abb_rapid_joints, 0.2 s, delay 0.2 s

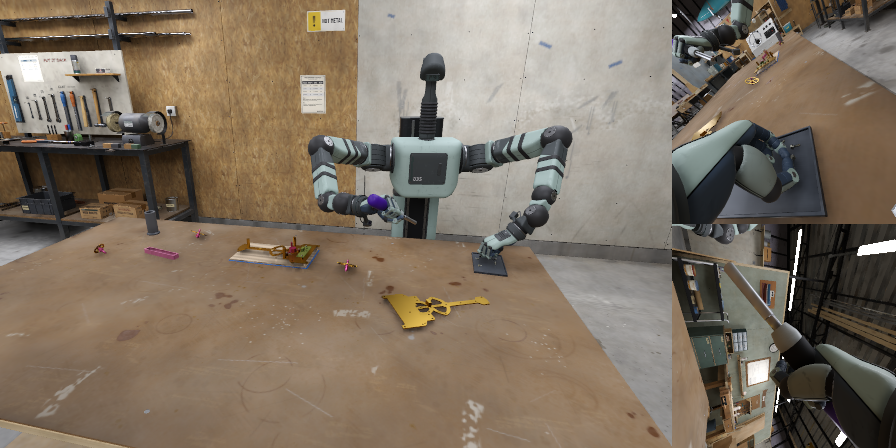R joints 115 43 24 87 -56 -4 -102, 642 -168 197, 80 43 -42, 2 68 73, 0, tips 29 54 86, 16 31 57, 5 30 57, -8 28 52. L joints 121 37 22 102 -3 -37 -86, 441 157 5, -24 -11 -96, -23 97 -6, 0, tips 15 -34 90, 16 -44 92, 6 -37 54, -9 -36 48. Torso joints 602. Base. Camera 1568 -277 526, -94 -6 -34, -6 100 0
T_ROB_R: MoveAbsJ [114.6,42.8,23.9,86.8,-56.3,-3.7,-101.7], vmax, fine, tool0;
T_ROB_R: g_MoveTo 0.0;
T_ROB_R: Set_thumb [29.2,53.6,86.4];
T_ROB_R: Set_index [16.4,31.2,57.4];
T_ROB_R: Set_middle [4.7,30.4,57.0];
T_ROB_R: Set_ring [-8.1,27.5,52.4];
T_ROB_L: MoveAbsJ [121.3,37.0,21.9,101.5,-2.8,-37.0,-85.6], vmax, fine, tool0;
T_ROB_L: g_MoveTo 0.0;
T_ROB_L: Set_thumb [14.5,-33.5,90.1];
T_ROB_L: Set_index [16.2,-43.6,92.0];
T_ROB_L: Set_middle [5.7,-37.3,53.9];
T_ROB_L: Set_ring [-8.8,-36.1,48.2];
Set_torso [601.8];
Set_base [0.0,0.0,0.0];

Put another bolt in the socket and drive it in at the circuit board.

T_ROB_R: MoveAbsJ [114.9,42.7,23.8,87.0,-56.1,-3.6,-101.7], vmax, fine, tool0;
T_ROB_R: Set_thumb [28.7,55.2,85.0];
T_ROB_R: Set_index [17.0,38.2,48.3];
T_ROB_R: Set_middle [3.7,38.4,49.0];
T_ROB_R: Set_ring [-8.1,37.5,44.4];
T_ROB_L: MoveAbsJ [122.2,37.0,21.9,101.9,-2.5,-37.2,-85.1], vmax, fine, tool0;
T_ROB_L: g_MoveTo 0.1;
T_ROB_L: Set_thumb [16.7,-45.5,83.1];
T_ROB_L: Set_index [18.5,-31.6,83.0];
T_ROB_L: Set_middle [5.6,-37.3,53.3];
T_ROB_L: Set_ring [-8.8,-35.7,47.6];
Set_base [0.1,0.0,0.0];
